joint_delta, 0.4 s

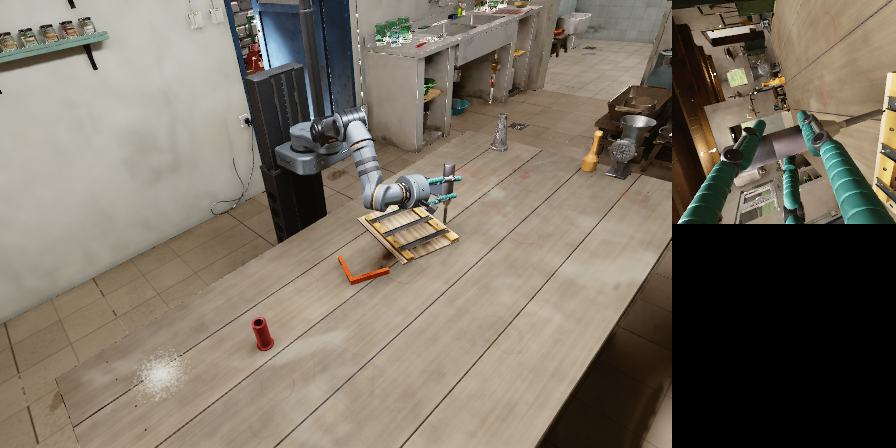R joints 8 16 59 80 38 105 66, 679 84 971, 19 95 -25, 45 -31 -83, 52. Torso joints 704. Base. Camera 1296 -894 1657, -64 51 -58, 67 73 -10

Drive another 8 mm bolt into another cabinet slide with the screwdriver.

R501496541490513504473461
